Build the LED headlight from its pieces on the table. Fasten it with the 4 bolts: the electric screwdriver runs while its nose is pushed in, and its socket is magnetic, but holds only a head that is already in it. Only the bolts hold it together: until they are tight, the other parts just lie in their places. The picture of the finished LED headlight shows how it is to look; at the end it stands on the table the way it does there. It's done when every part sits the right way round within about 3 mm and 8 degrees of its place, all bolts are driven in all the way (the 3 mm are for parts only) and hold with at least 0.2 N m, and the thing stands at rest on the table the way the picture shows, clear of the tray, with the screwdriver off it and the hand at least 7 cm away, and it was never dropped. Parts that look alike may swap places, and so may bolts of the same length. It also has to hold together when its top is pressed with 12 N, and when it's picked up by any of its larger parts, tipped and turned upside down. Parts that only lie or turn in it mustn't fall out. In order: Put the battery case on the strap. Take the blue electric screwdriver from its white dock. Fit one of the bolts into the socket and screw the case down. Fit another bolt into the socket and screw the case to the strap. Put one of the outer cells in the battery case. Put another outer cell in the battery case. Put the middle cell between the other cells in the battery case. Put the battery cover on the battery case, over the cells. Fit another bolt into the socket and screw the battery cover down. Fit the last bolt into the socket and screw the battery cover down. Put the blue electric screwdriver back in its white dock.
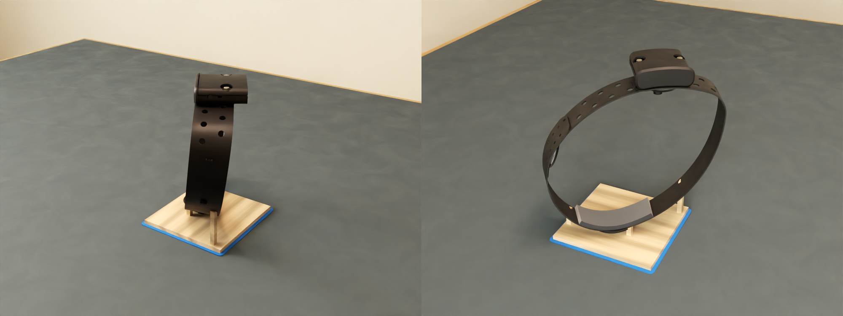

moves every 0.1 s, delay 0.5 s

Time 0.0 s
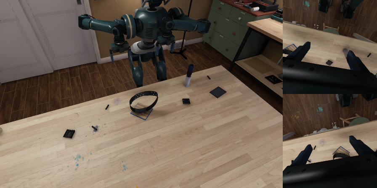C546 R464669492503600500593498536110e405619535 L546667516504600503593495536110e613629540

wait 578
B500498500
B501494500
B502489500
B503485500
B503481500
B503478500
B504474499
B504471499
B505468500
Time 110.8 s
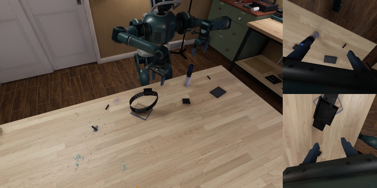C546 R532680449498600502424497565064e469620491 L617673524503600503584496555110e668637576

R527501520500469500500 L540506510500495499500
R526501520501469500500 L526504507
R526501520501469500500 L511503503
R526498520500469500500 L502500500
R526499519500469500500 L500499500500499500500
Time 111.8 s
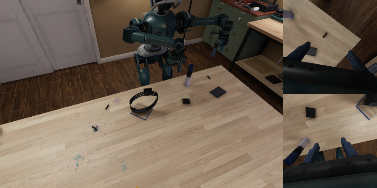C546 R561680473496600499410496456064e487620488 L651677533503600504576495565110e673642600

R527501520500469499500
R528501520500468500500
R528501521500468500500
R527500521500469500500
R526500520500469500500
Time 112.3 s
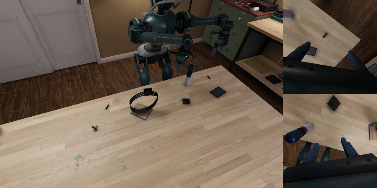C546 R574680484497600497448496415064e499621489 L651677533503600504575495566110e673642600

R524500519500471500500
R522500518500473500500
R515500513500482500500
R507499506500492500500
hold
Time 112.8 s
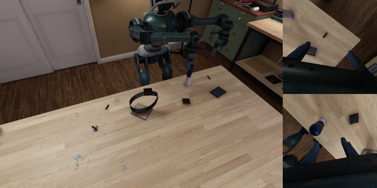C546 R587680496499600496503496400064e513624491 L651677533503600504575495566110e673642600

hold
hold
hold
hold
hold
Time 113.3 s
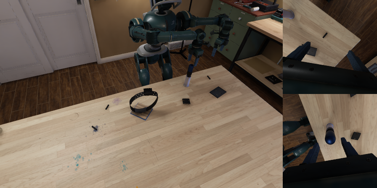C546 R595680502500600496536497407064e520625494 L651677533503600504575495566110e673642600

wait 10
R500501500
R500509499501500499500
R501520498
R501528498
R501531500
R501531501
R502530500
R502525500
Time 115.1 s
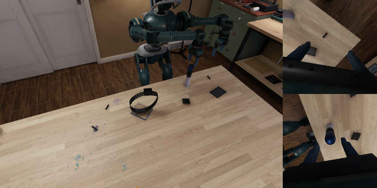C546 R595683502501600497536497407064e520627493 L651677533503600504575495566110e673642600

R501519500
R500511500
hold
hold
hold
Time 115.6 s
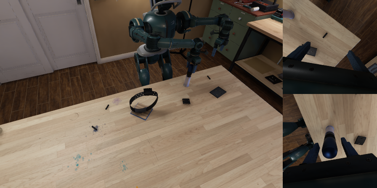C546 R595698502500600497536497407064e521635492 L651677533503600504575495566110e673642600

hold
R500500500500500500460
R500500500500500500460
R500500500500500500460
R500500500500500500460
R500500500500500500460
R501500499500500500490
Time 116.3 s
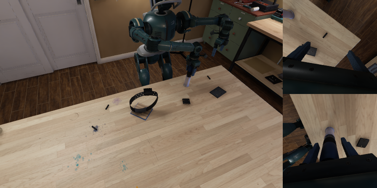C546 R596702502501600497536497407064e521636491 L651677533503600504575495566110e673642600

R501500499500500500490
R500500499500500499490
hold
hold
hold
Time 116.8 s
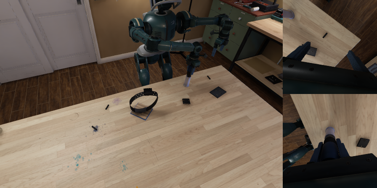C546 R595702502500600498536498407038e521636492 L651677533503600504575495566110e673642600

hold
hold
hold
hold
hold
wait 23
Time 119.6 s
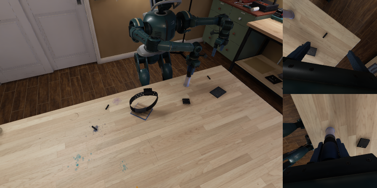C546 R595702502501600498536498407038e521636491 L651677533503600504575495566110e673642600

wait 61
R501498499 L501503497500497500460
R501490500 L503510488500488500460
R501480500 L505517479500478500460
R500470501 L506523474500472500460
R499464500 L506526472500470499460
R498458500 L506527471500469500460
R498456500 L505527471500468500460
R498456500 L506526472499468500460
R494457498 L506525472499469499460
R482459495500501501500 L506525472500469499500
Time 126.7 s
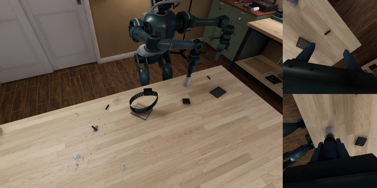C546 R596693502501600498536497407038e520631492 L653685524501600505550495587075e672644592

R470462491500502501500 L505526471500469500500e492506475
R464465488500502500500e467482496 L506526472499468500500
R463467488500502500500 L507524472499468499500e489509476
R462467488500502500500 L506524472499469499500
R462470489500502501500 L506528472500469500500
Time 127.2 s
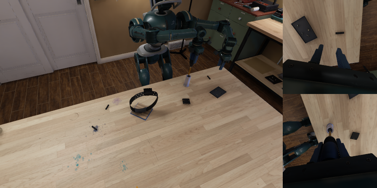C546 R593671501501600498536497407038e517621494 L655699509499600505494495600030e669649579

R462470489500503501500 L507528472499470500500
R461470490e466485507 L506528477499474499500
R459471489500502500500e463481511 L503528486499483499500
R457474488500502500500e462481514 L501524494500492500500
R456478487500503501500e462485513 L501513498
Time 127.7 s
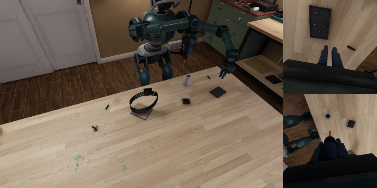C546 R574653495501600497532497405038e498612492 L657713493496600504440494580012e663654565

R455483487500503501500e462489513
R453488487
R452493486500502500500e461499513
R452500486500503501500e461502514
R453505487
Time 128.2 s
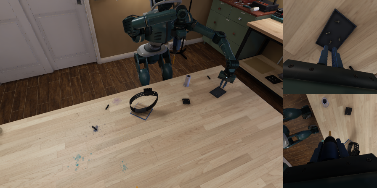C546 R553639489501600497528497404038e479604497 L659727484495600503418494556012e657660558

R453510488500502501500
R452512487500502500500e464519509
R453513487500503500500
R455512486
R460511486500502501500
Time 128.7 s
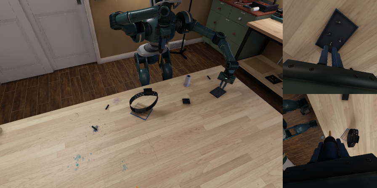C546 R528636482500600497523498403038e458605503 L659727484495600503418495557012e657660558

R468508488
R483504494
hold
hold
R501498500
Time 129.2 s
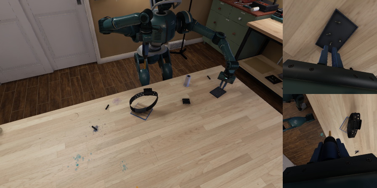C546 R504643475500600497520498402038e442616507 L659727484495600503418495557012e657660558

hold
hold
hold
hold
hold
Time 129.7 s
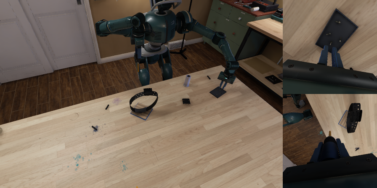C546 R497645472499600497519498402038e439618508 L659727484495600503418495557012e657660558

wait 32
L500504500
L499511499
L498514499
L499511500
L499506500
hold
hold
hold
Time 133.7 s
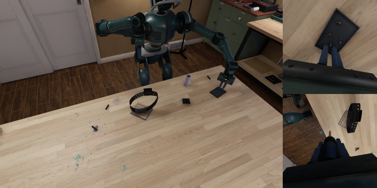C546 R497645472499600497519498402038e439618508 L659730484495600503418495557012e656662557

hold
hold
L501501501
L501503501
L501504501
L500503500
L500500500
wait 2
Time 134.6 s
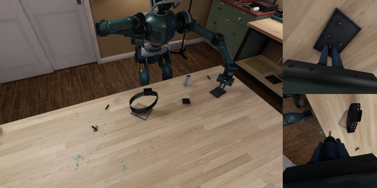C546 R497645472499600497519498402038e439618508 L659732484495600503418495557012e656663557

hold
hold
hold
hold
L500500500500500500496
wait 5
L500500500500500500497
hold
L500500500500500500497
hold
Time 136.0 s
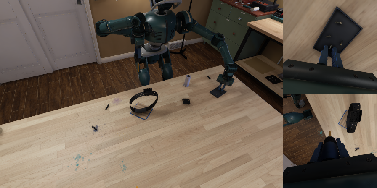C546 R497645472499600497519498402038e439618508 L659733484495600503418495557009e656663557

hold
L500500500500500500505
hold
hold
hold
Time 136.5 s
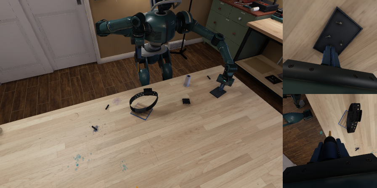C546 R497645472499600497519498402038e439618508 L659733484495600503418495557001e656663557

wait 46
L500498500
L500492500
L500484500
L501475500
L501470500
L500468501
